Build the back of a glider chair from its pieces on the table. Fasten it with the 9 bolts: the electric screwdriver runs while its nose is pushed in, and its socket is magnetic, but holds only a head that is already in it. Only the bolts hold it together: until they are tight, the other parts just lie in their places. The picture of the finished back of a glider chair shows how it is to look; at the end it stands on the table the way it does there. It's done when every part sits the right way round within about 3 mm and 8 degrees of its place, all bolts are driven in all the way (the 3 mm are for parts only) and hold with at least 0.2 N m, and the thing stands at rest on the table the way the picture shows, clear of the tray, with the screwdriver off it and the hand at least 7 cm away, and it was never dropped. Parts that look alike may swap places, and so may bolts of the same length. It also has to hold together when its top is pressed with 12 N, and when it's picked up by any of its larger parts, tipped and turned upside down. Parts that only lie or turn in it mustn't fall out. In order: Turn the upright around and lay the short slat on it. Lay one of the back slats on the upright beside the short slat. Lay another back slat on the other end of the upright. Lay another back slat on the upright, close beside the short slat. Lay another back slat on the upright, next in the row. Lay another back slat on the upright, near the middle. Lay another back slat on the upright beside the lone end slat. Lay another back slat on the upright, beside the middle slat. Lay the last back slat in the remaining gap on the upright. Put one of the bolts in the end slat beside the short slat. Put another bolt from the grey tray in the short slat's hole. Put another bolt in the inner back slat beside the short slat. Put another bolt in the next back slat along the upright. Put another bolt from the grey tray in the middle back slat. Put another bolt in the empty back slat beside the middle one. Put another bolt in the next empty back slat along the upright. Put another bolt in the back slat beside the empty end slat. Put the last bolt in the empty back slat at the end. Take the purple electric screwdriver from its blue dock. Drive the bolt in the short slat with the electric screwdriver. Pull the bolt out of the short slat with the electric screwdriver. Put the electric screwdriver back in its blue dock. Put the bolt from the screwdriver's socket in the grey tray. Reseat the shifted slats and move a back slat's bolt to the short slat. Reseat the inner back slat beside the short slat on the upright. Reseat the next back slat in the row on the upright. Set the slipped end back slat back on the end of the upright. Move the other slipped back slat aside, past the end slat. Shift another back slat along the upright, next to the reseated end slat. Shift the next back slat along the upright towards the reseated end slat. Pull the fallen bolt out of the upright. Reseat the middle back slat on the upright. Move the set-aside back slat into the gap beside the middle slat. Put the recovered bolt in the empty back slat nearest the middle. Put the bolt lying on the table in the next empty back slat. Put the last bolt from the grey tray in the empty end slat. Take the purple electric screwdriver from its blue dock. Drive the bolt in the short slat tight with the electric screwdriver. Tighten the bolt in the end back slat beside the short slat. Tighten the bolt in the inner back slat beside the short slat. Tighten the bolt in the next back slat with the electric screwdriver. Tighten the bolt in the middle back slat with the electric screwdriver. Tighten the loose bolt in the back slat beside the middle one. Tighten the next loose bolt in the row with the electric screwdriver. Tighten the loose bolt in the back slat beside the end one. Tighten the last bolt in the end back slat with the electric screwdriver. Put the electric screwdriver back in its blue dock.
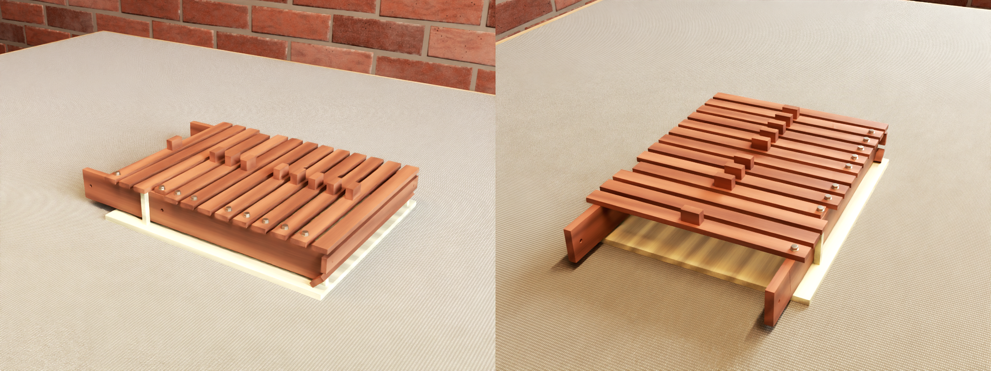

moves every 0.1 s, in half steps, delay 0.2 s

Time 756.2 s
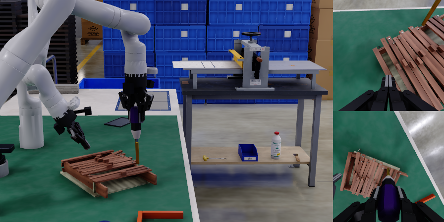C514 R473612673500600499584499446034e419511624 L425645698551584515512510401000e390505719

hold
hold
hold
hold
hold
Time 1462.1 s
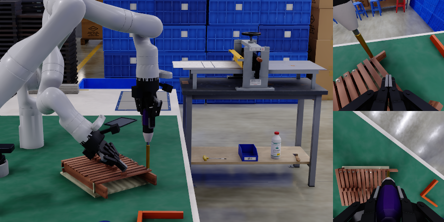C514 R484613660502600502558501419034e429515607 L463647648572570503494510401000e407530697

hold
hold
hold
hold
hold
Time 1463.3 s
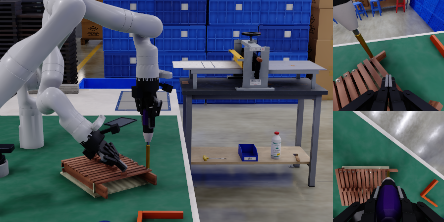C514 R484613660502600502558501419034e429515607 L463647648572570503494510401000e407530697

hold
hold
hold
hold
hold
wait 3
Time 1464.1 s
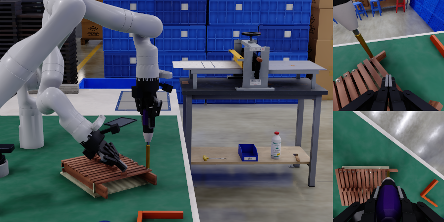C514 R484613660502600502558501419034e429515607 L463647648572570503494510401000e407530697

hold
hold
hold
hold
hold
hold
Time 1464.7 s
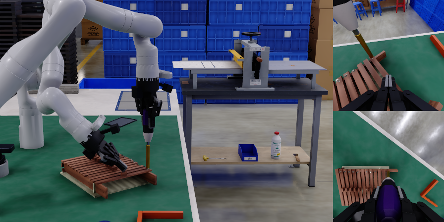C514 R484613660502600502558501419034e429515607 L463647648572570503494510401000e407530697

hold
hold
hold
hold
hold
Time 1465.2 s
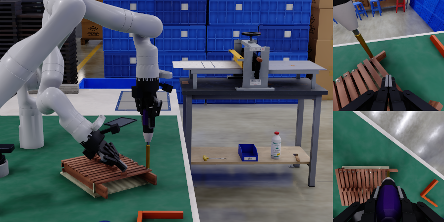C514 R484613660502600502558501419034e429515607 L463647648572570503494510401000e407530697

hold
hold
hold
hold
R498504502
R498502502
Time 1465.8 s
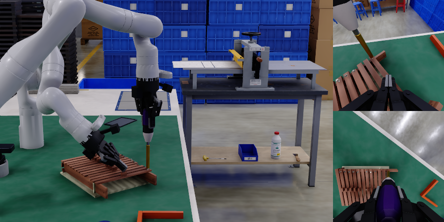C514 R484613660502600502558501419034e429515607 L463647648572570503494510401000e407530697

R498500500
R498498500
R496498501
hold
hold
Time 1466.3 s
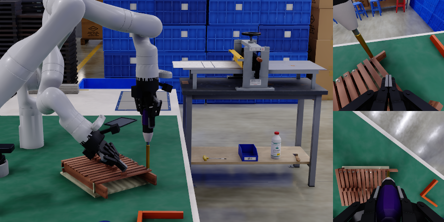C514 R484612660502600502558501419034e428515607 L463647648572570503494510401000e407530697

R498498500
R498500498
hold
R500502498
R502504498
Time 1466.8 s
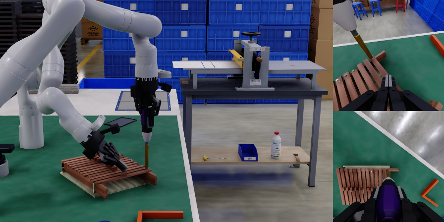C514 R483612661502600502558501419034e428515607 L463647648572570503494510401000e407530697

hold
R504504497
hold
hold
R500504500
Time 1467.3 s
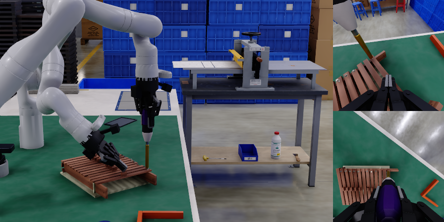C514 R483612660501600503558501419034e428515607 L463647648572570503494510401000e407530697

hold
hold
hold
hold
hold
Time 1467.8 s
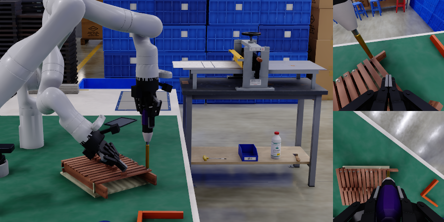C514 R484612661501600502558501419034e429515607 L463647648572570503494510401000e407530697

hold
hold
hold
hold
hold
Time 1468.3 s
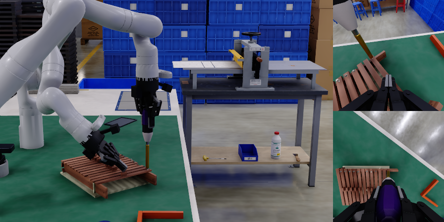C514 R484612661501600502558501419034e429515607 L463647648572570503494510401000e407530697

hold
hold
hold
hold
hold
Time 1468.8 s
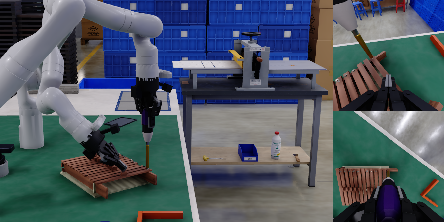C514 R484612661501600502558501419034e429515607 L463647648572570503494510401000e407530697

hold
hold
hold
hold
hold
hold
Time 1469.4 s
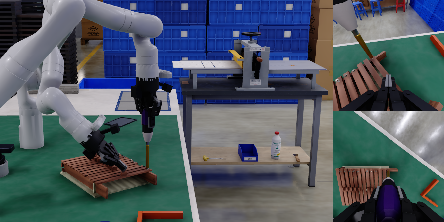C514 R484612661501600502558501419034e429515607 L463647648572570503494510401000e407530697

hold
hold
hold
hold
hold
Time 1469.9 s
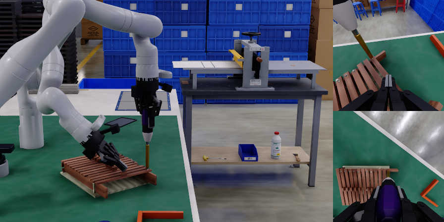C514 R484612661501600502558501419034e429515607 L463647648572570503494510401000e407530697

hold
hold
hold
hold
hold
hold
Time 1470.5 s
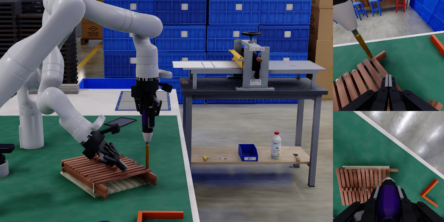C514 R484612661501600502558501419034e429515607 L463647648572570503494510401000e407530697

hold
hold
hold
hold
hold
hold
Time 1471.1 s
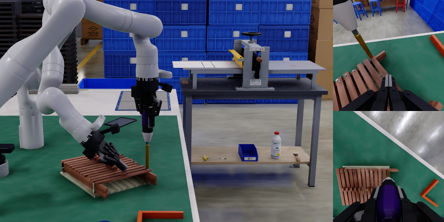C514 R484612661501600502558501419034e429515607 L463647648572570503494510401000e407530697

hold
hold
hold
hold
hold
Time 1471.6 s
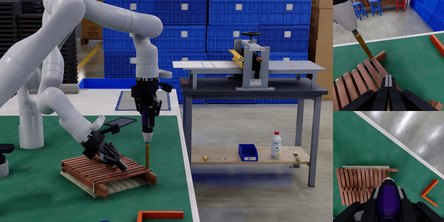C514 R484612661501600502558501419034e429515607 L463647648572570503494510401000e407530697

hold
hold
hold
hold
hold
hold
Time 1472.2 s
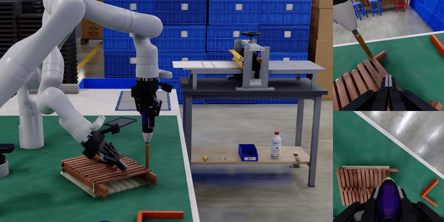C514 R484612661501600502558501419034e429515607 L463647648572570503494510401000e407530697

hold
hold
hold
hold
hold
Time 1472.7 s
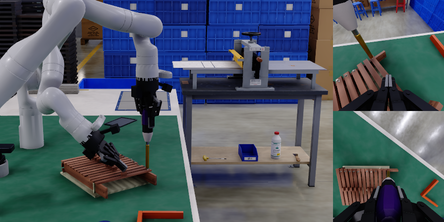C514 R484612661501600502558501419034e429515607 L463647648572570503494510401000e407530697

hold
hold
hold
hold
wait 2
R502502498
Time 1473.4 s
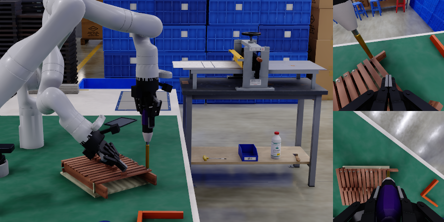C514 R484612661501600502558501419034e429515607 L463647648572570503494510401000e407530697

R503500495500500502500
R507498495503500504500
R510496497503500506500
R512496496503500508500
R512496496503500508500
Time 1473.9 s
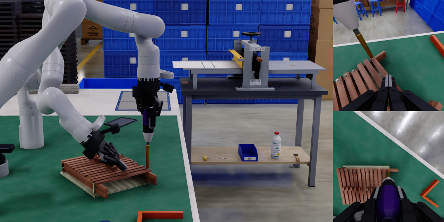C514 R485612660499600504558504419034e429516606 L463647648572570503494510401000e407530697

R509498495503500506500
R508500497503500504500
hold
R502500498500500502500
hold
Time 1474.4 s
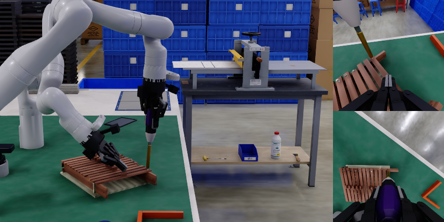C514 R487612659494600506558508419034e434519605 L463647648572570503494510401000e407530697

R502502500
hold
R500504500
hold
hold
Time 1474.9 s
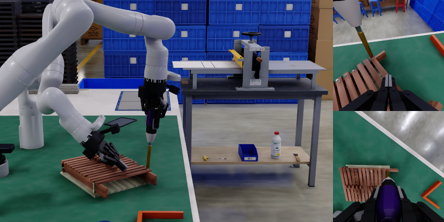C514 R487612659493600506558509419034e434520605 L463647648572570503494510401000e407530697

hold
hold
hold
hold
hold
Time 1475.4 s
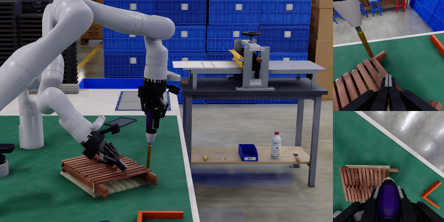C514 R487612659493600506558509419034e434520605 L463647648572570503494510401000e407530697

hold
hold
hold
hold
hold
hold
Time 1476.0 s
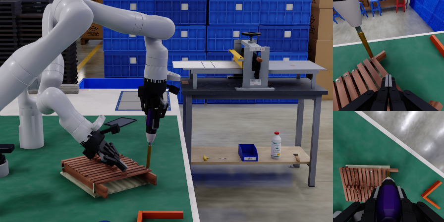C514 R487613659493600506558509419034e434520605 L463647648572570503494510401000e407530697

hold
hold
hold
hold
hold
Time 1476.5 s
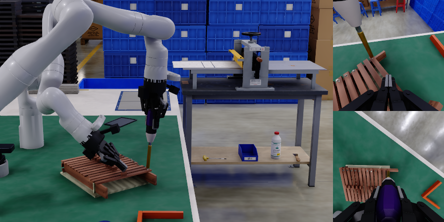C514 R487613659493600506558509419034e434520605 L463647648572570503494510401000e407530697

hold
hold
hold
hold
hold
hold
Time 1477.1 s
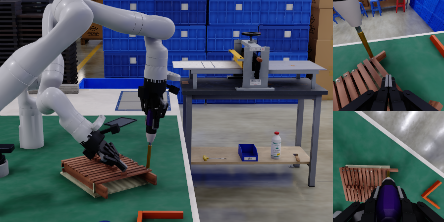C514 R487613659493600506558509419034e434520605 L463647648572570503494510401000e407530697

hold
hold
hold
hold
hold
hold
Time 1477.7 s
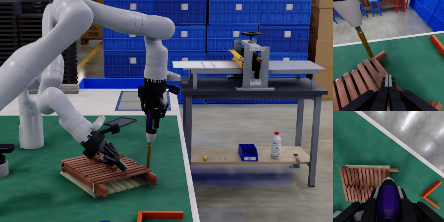C514 R487613659493600506558509419034e434520605 L463647648572570503494510401000e407530697

hold
hold
hold
hold
hold
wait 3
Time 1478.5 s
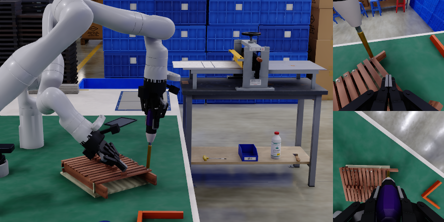C514 R487613659493600506558509419034e434520605 L463647648572570503494510401000e407530697

hold
hold
hold
hold
hold
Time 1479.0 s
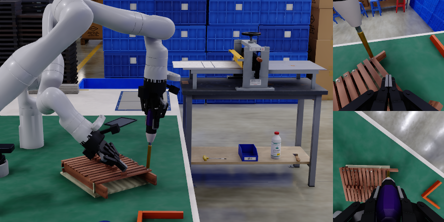C514 R487613659493600506558509419034e434520605 L463647648572570503494510401000e407530697

hold
hold
hold
hold
hold
hold
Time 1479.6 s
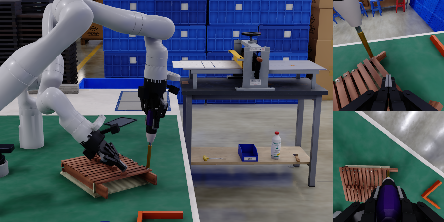C514 R487613659493600506558509419034e434520605 L463647648572570503494510401000e407530697

hold
hold
hold
hold
hold
hold
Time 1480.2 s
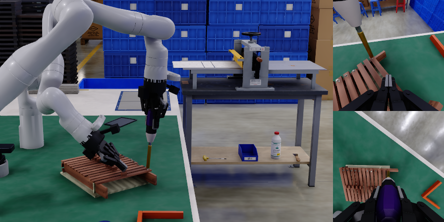C514 R487613659493600506558509419034e434520605 L463647648572570503494510401000e407530697

hold
hold
hold
hold
hold
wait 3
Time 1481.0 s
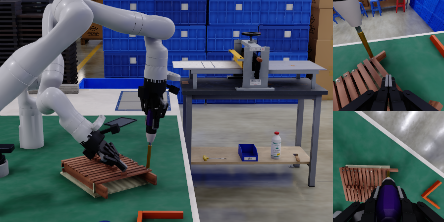C514 R487613659493600506558509419034e434520605 L463647648572570503494510401000e407530697

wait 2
R498506500
hold
R500506500e505504493
R500508500
hold
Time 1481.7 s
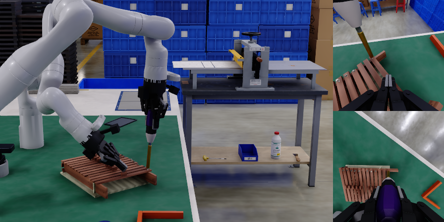C514 R487613659494600506558509419034e434520605 L463647648572570503494510401000e407530697

R498508498
R498510500
hold
hold
hold
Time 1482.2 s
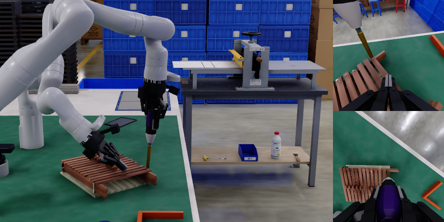C514 R487613659494600507558509419034e435520604 L463647648572570503494510401000e407530697

hold
R500506498
hold
hold
hold
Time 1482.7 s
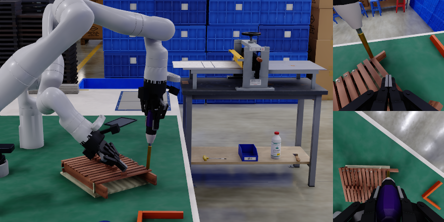C514 R487614659493600507558509419034e435521604 L463647648572570503494510401000e407530697

hold
hold
hold
hold
hold
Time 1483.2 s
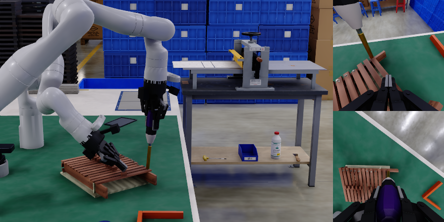C514 R487613659493600507558509419034e435521604 L463647648572570503494510401000e407530697

hold
hold
hold
hold
hold
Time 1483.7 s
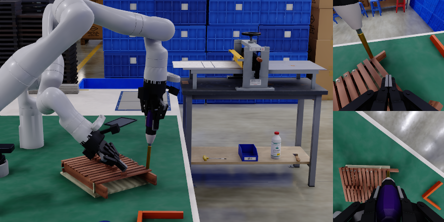C514 R487613659493600507558509419034e435521604 L463647648572570503494510401000e407530697

hold
hold
hold
hold
hold
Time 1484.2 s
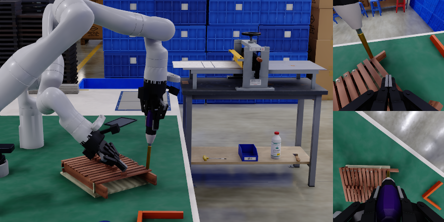C514 R487613659493600507558510419034e435521604 L463647648572570503494510401000e407530697

hold
hold
hold
hold
hold
hold
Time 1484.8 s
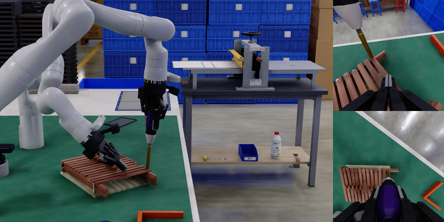C514 R487613659493600507558510419034e435521604 L463647648572570503494510401000e407530697

hold
hold
hold
hold
hold
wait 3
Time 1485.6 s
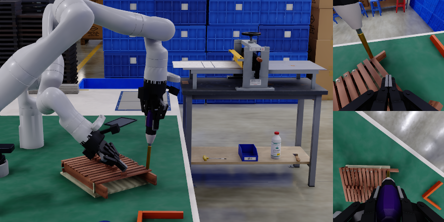C514 R487613659493600507558510419034e435521604 L463647648572570503494510401000e407530697

hold
hold
hold
hold
hold
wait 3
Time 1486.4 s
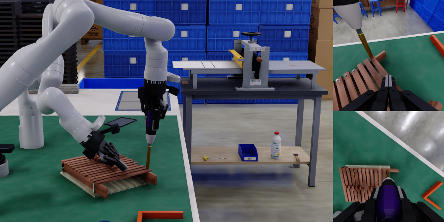C514 R487613659493600507558510419034e435521604 L463647648572570503494510401000e407530697

hold
hold
hold
hold
hold
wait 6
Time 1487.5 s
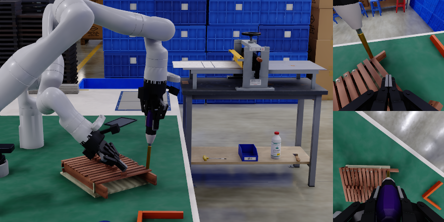C514 R487613659493600507558510419034e435521604 L463647648572570503494510401000e407530697

hold
hold
hold
hold
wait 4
R498506500
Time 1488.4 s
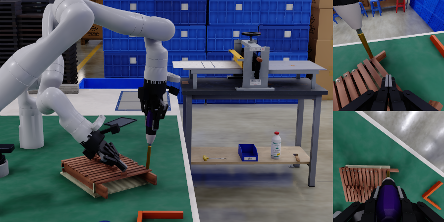C514 R487613659493600507558510419034e435521604 L463647648572570503494510401000e407530697

R496506501497500496500
R494506503
R494506503497500496500
R494506503497500496500
R492506503497500494500
R494506503497500496500
